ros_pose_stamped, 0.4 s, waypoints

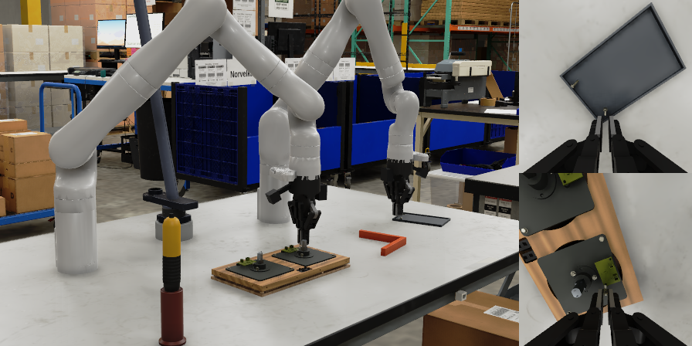R 383 88 827, 0 0 -100, -93 35 0, 6. L 314 588 802, 0 0 -100, 93 -36 0, 8. Camera 1469 -1156 1275, -69 70 -18, 71 71 1
right_pose: {position: {x: 0.3834, y: 0.0881, z: 0.8273}, orientation: {x: 0.568, y: -0.823, z: 0.001, w: 0.001}}
right_gripper: {position: 0.0059}
left_pose: {position: {x: 0.3142, y: 0.5880, z: 0.8017}, orientation: {x: 0.826, y: 0.564, z: 0.000, w: 0.002}}
left_gripper: {position: 0.0080}

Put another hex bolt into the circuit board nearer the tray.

right_pose: {position: {x: 0.3835, y: 0.0879, z: 0.8275}, orientation: {x: 0.568, y: -0.823, z: 0.001, w: 0.001}}
right_gripper: {position: 0.0000}
left_pose: {position: {x: 0.3150, y: 0.5950, z: 0.7983}, orientation: {x: 0.824, y: 0.566, z: 0.000, w: 0.002}}
left_gripper: {position: 0.0000}
